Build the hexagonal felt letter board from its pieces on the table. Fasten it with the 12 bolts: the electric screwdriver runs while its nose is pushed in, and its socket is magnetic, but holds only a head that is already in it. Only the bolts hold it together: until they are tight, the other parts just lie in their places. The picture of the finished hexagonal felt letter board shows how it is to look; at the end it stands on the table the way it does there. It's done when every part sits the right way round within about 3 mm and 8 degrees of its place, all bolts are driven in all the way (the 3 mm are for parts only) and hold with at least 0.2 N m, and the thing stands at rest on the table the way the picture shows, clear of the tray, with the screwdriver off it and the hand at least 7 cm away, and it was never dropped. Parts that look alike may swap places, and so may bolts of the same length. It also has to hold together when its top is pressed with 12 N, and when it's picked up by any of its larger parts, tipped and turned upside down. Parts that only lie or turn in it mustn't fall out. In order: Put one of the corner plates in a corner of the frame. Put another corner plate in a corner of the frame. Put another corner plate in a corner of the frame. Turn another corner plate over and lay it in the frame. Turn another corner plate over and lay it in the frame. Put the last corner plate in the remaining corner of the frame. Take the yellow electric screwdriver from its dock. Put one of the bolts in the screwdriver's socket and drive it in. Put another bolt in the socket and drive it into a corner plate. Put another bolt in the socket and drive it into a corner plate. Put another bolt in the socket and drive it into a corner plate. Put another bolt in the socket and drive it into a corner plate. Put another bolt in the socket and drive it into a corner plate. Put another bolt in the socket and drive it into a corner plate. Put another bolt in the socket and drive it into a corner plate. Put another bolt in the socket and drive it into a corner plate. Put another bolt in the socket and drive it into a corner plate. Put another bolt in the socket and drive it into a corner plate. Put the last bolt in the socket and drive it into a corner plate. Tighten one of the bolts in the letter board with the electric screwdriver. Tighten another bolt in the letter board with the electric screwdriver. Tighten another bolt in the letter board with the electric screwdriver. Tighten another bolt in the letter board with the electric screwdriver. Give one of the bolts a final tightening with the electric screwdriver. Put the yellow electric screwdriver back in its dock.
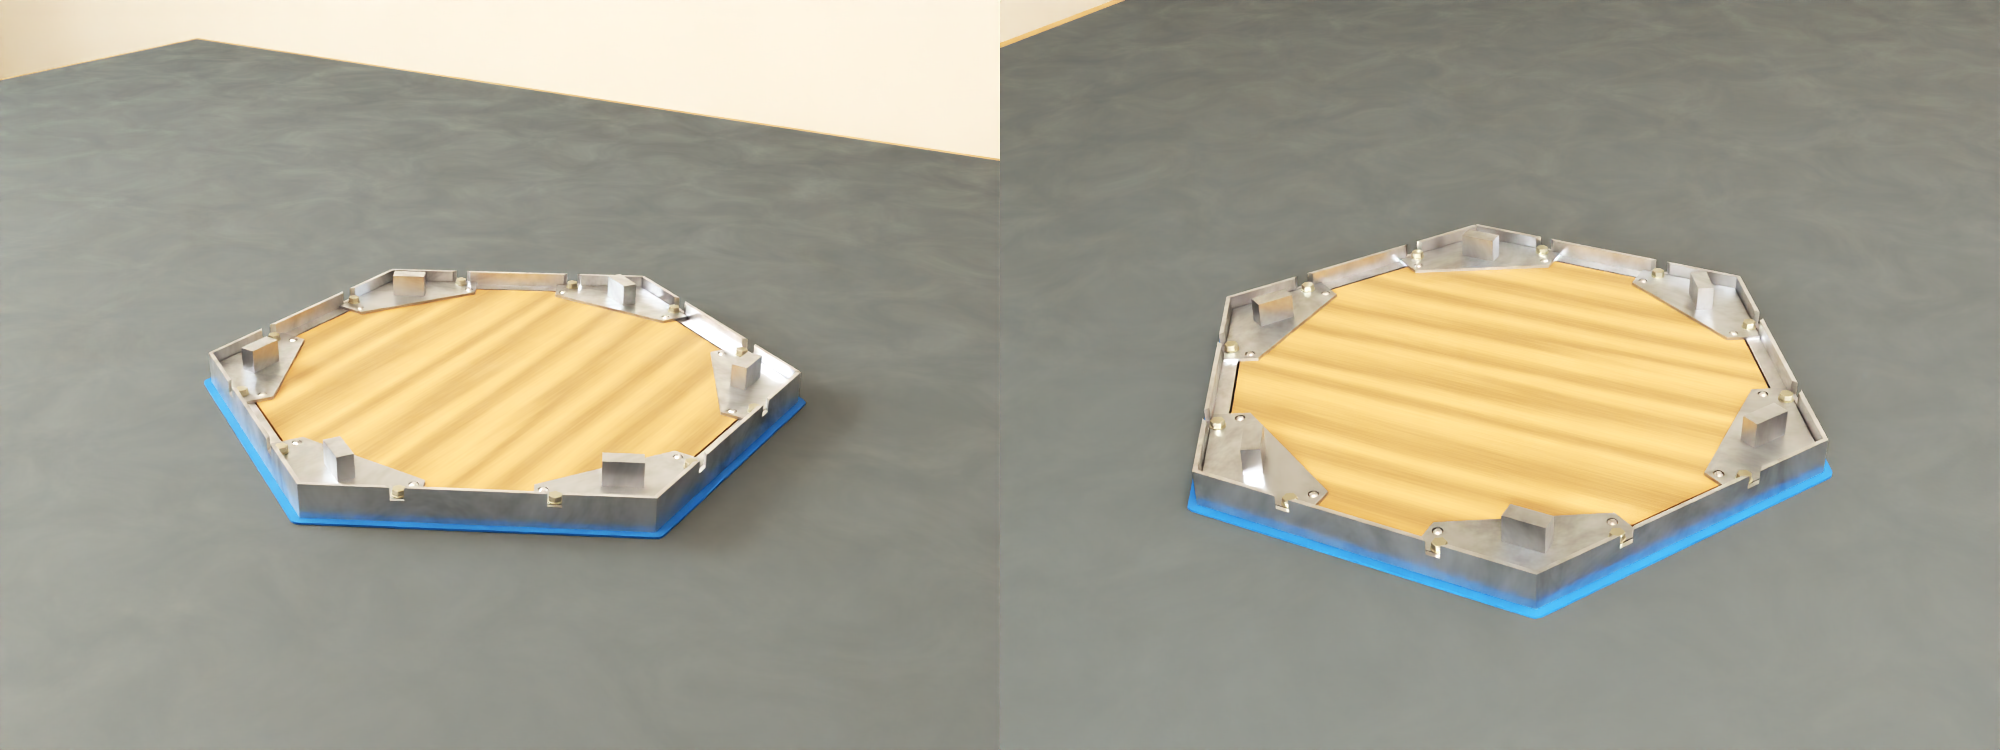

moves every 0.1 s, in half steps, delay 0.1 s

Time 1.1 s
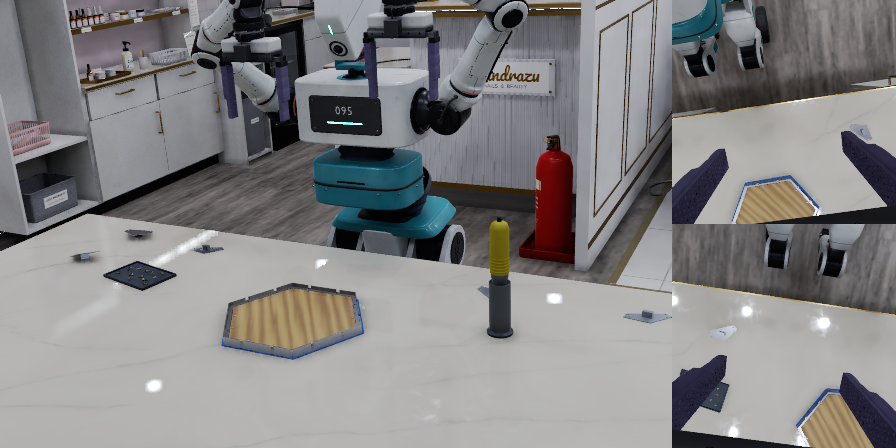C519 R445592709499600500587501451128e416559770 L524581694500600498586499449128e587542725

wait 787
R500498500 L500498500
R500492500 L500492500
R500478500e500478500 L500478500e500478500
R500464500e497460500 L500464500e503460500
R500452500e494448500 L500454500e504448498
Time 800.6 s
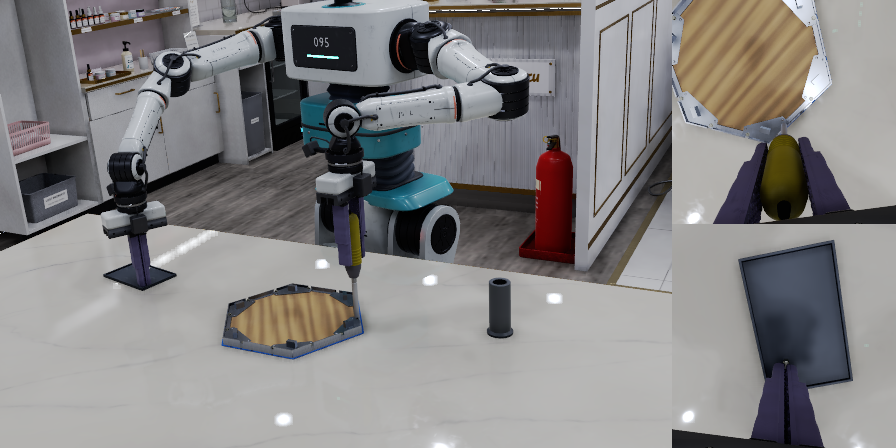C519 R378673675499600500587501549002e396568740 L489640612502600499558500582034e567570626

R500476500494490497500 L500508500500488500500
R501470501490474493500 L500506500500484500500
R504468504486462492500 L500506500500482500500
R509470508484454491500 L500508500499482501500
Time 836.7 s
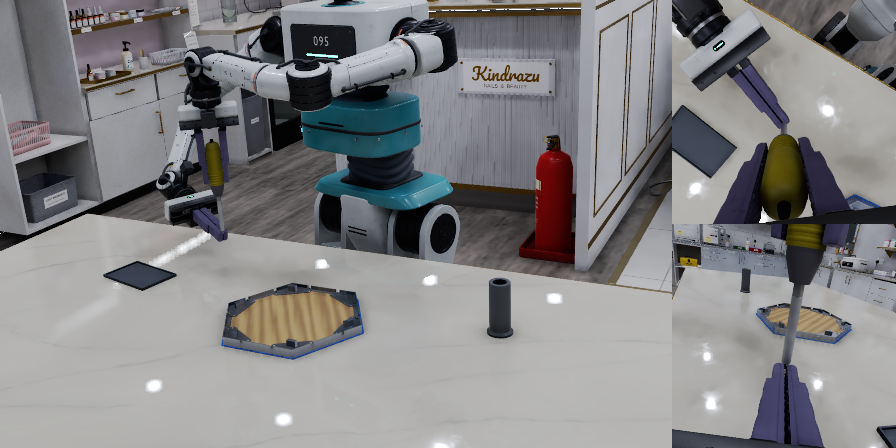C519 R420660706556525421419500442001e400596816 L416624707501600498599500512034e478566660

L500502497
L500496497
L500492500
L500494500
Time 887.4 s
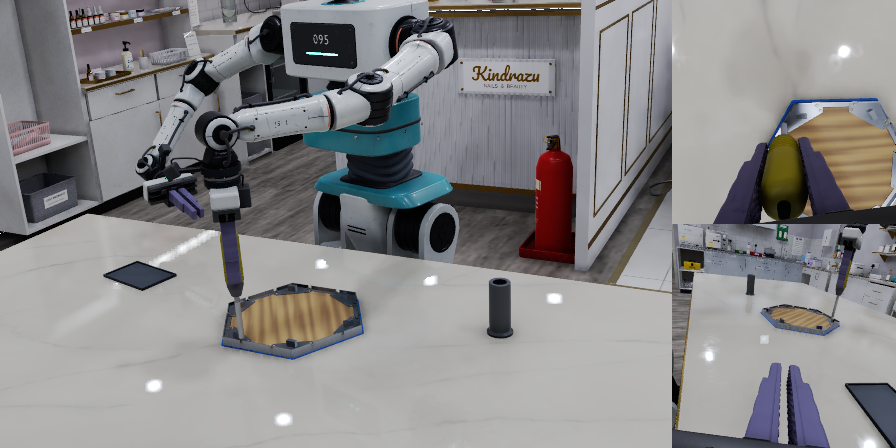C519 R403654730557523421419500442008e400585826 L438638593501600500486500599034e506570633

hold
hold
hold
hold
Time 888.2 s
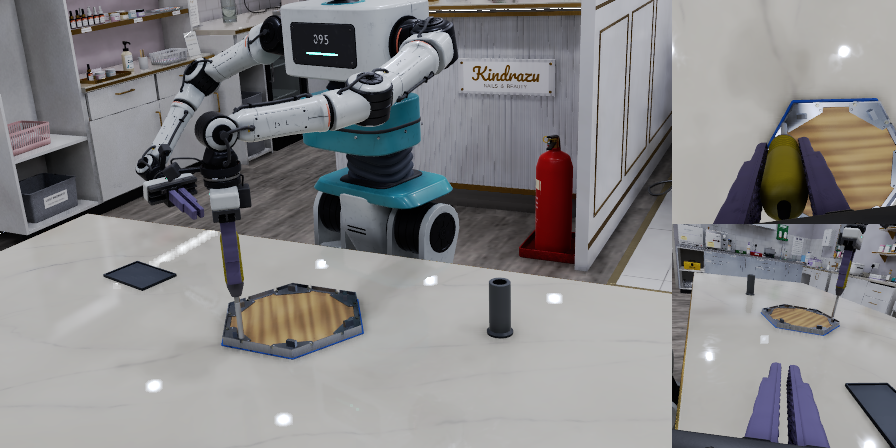C519 R403654730557523421419500442008e400585826 L438638593501600500486500599034e506570633

hold
hold
hold
hold
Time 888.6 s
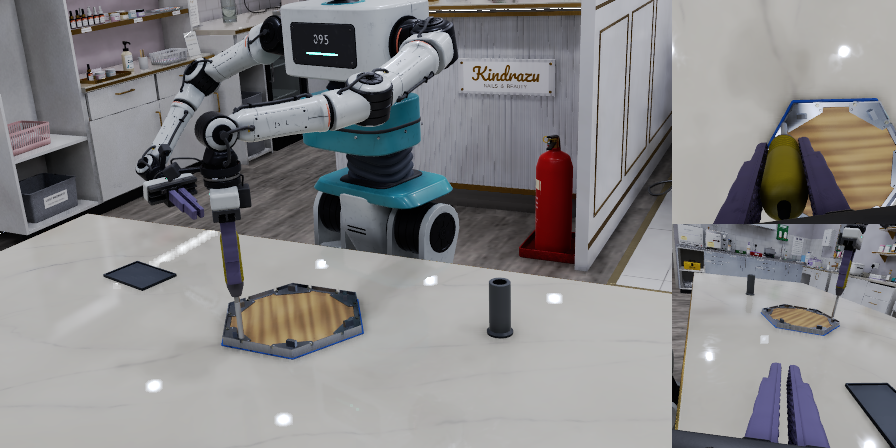C519 R403654730557523421419500442008e400585826 L438638593501600500486500599034e506570633

hold
hold
hold
hold
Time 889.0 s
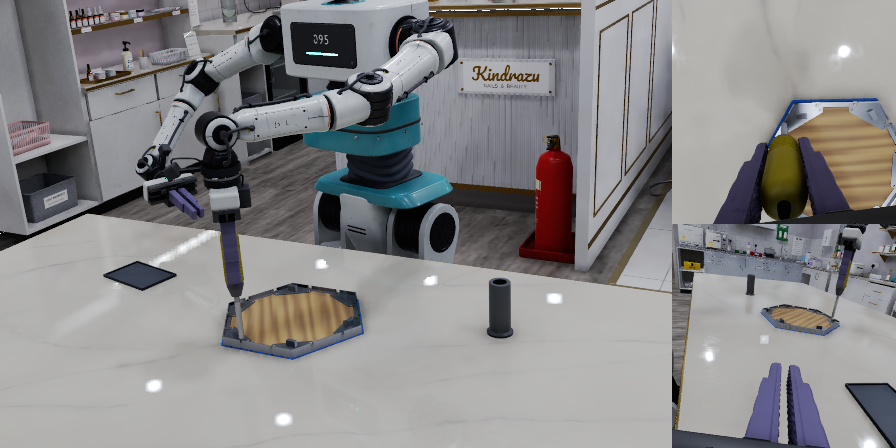C519 R403654730557523421419500442008e400585826 L438638593501600500486500599034e506570633

hold
hold
hold
hold
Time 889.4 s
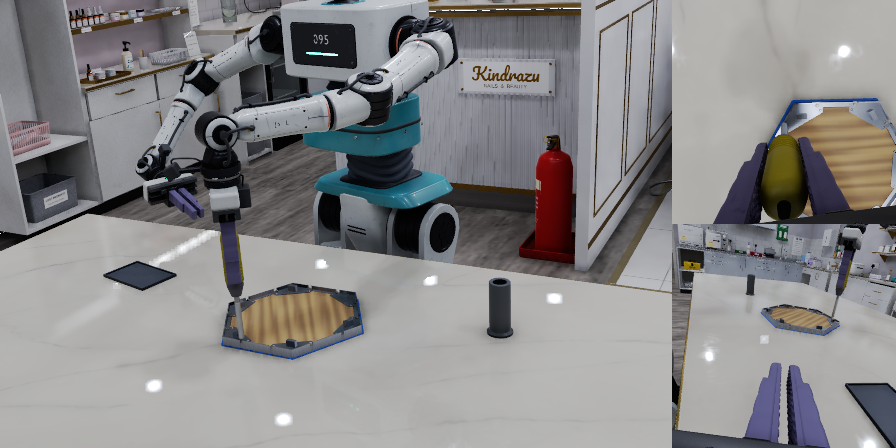C519 R403654730557523421419500442008e400585826 L438638593501600500486500599034e506570633

hold
hold
hold
hold
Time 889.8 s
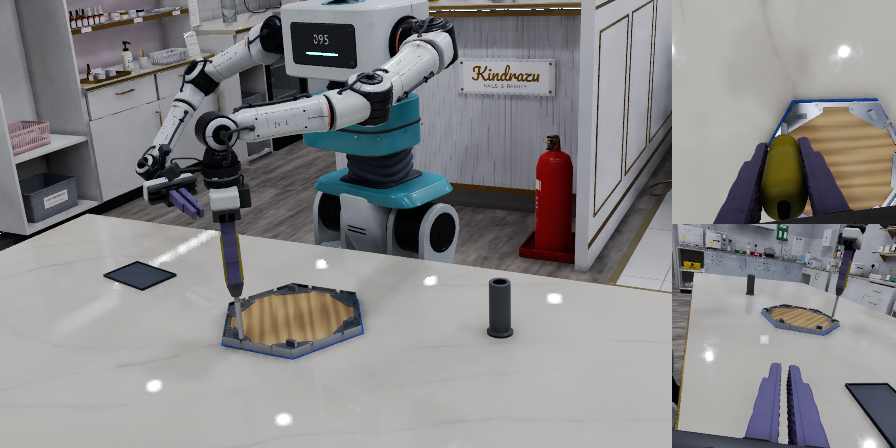C519 R403654730557523421419500442008e400585826 L438638593501600500486500599034e506570633

hold
hold
hold
hold
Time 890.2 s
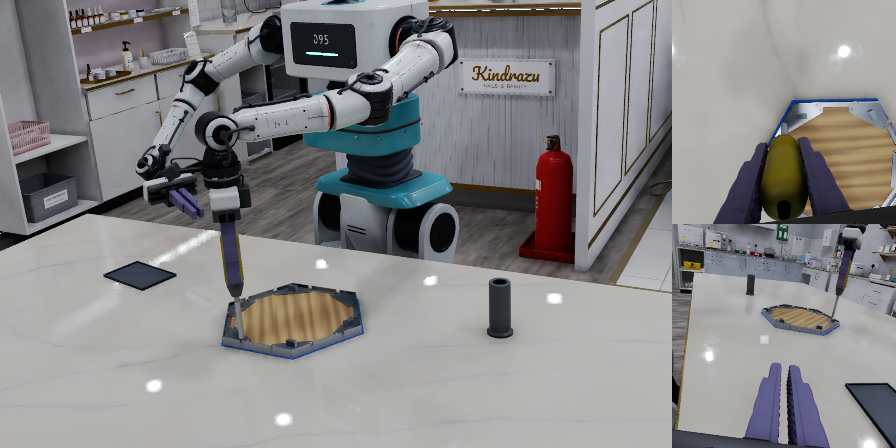C519 R403654730557523421419500442008e400585826 L438638593501600500486500599034e506570633

hold
hold
hold
hold
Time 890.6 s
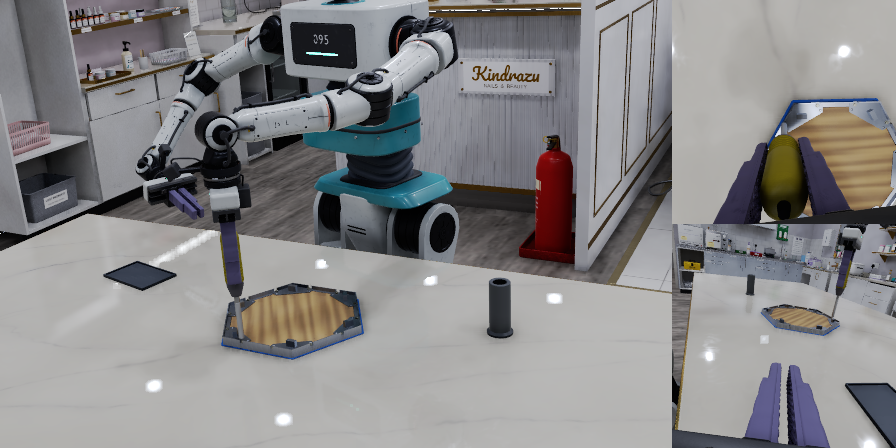C519 R403654730557523421419500442008e400585826 L438638593501600500486500599034e506570633

hold
hold
hold
hold
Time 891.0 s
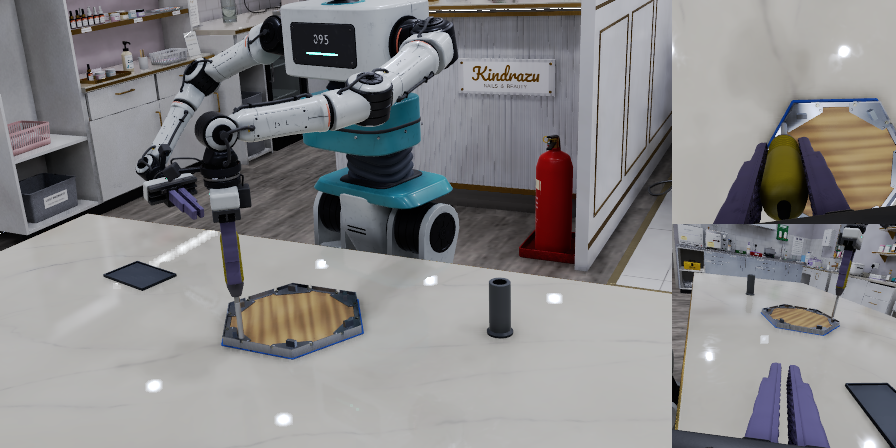C519 R403654730557523421419500442008e400585826 L438638593501600500486500599034e506570633

hold
L500496500
L500490500
L500482500500502500500
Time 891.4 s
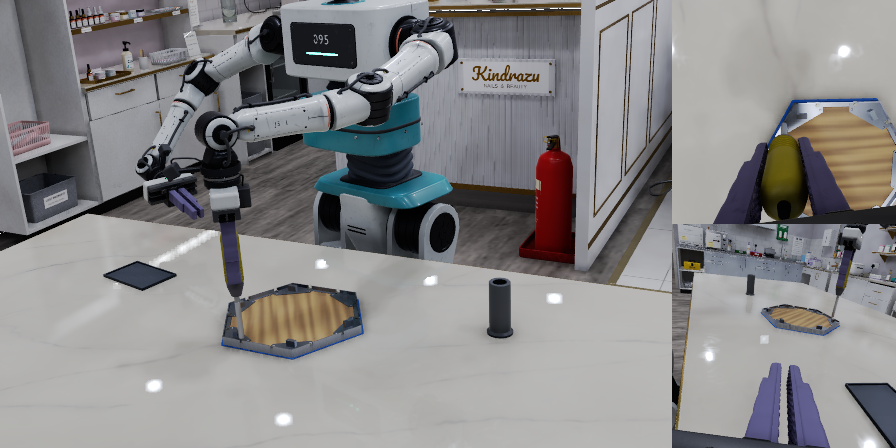C519 R403654730557523421419500442008e400585826 L438638593501600500486500599034e506570633

L508472497500506500500
L519464491500510500500
L543474480501514501500
L562494470503516500500e558496472
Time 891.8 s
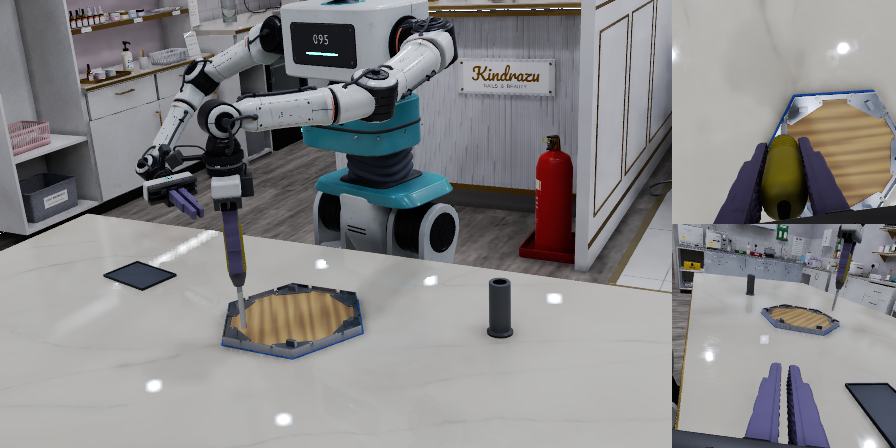C519 R403654730557523421419500442008e400585826 L441632591501600499492501600034e508568632

L562514470501516499500
L546524480500512500500
L528524490500508500500
L515520495
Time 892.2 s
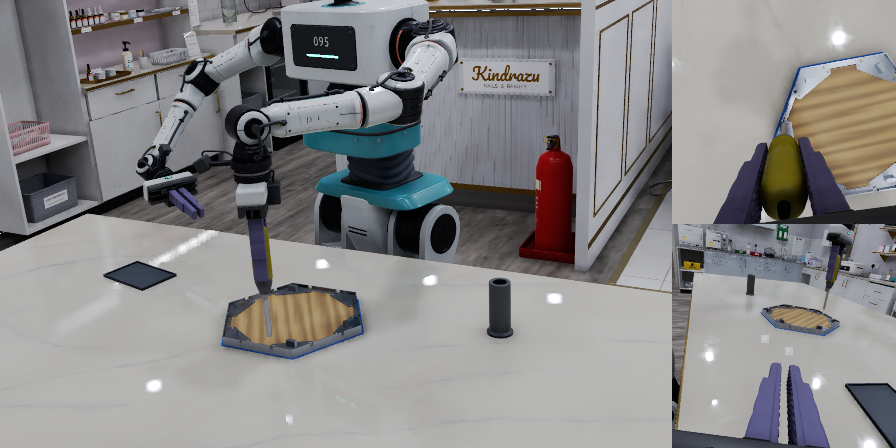C519 R403654730557523421419500442008e400585826 L452636586501600500502500600034e520569627

L506508497500502500500
hold
L500498500
hold
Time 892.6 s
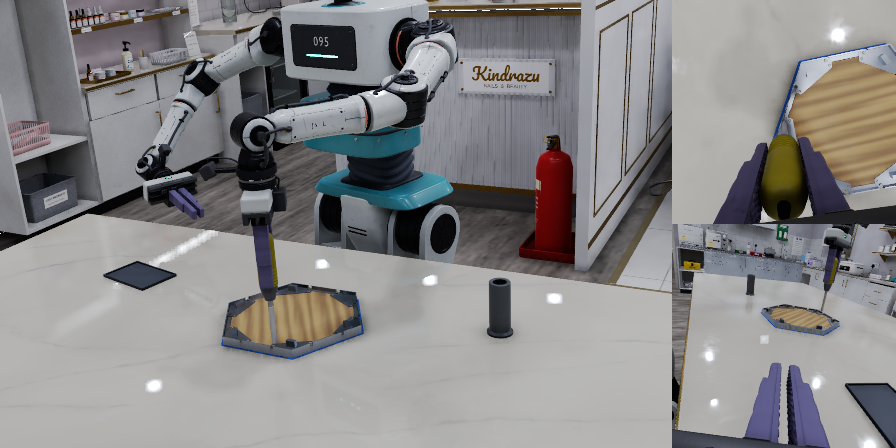C519 R403654730557523421419500442008e400585826 L453638585501600500504500600034e521570626

hold
hold
hold
hold
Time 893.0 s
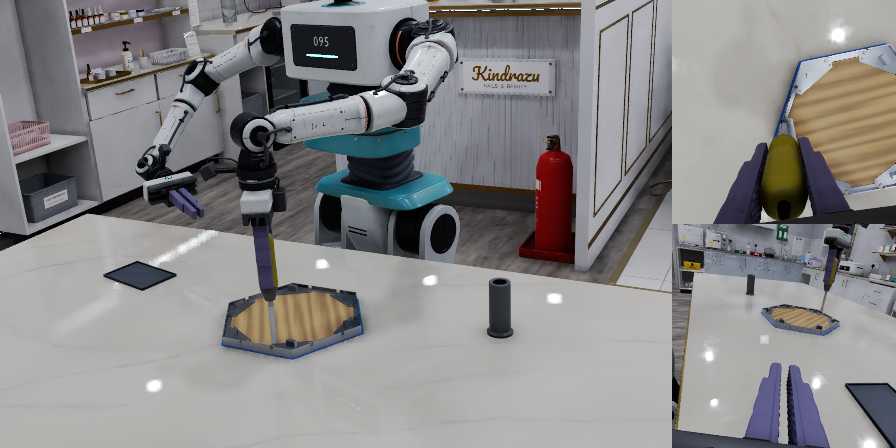C519 R403654730557523421419500442008e400585826 L453638585501600500503500600034e521570626

hold
hold
hold
hold
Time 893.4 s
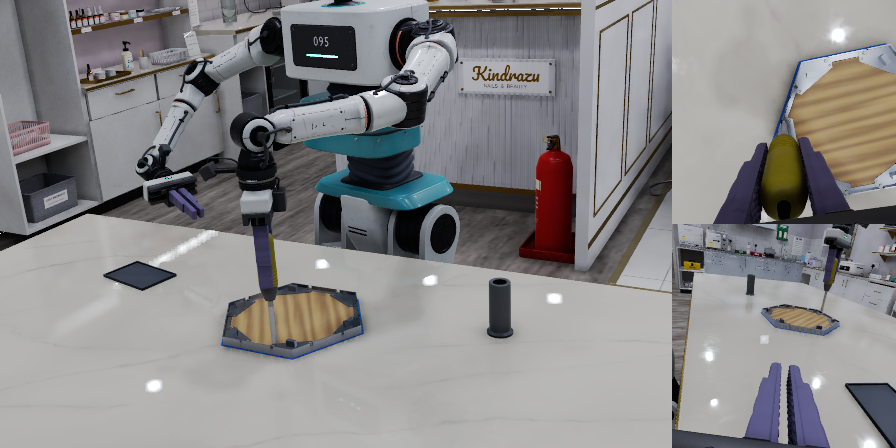C519 R403654730557523421419500442008e400585826 L453638585501600500503500600034e521570626

hold
hold
hold
hold
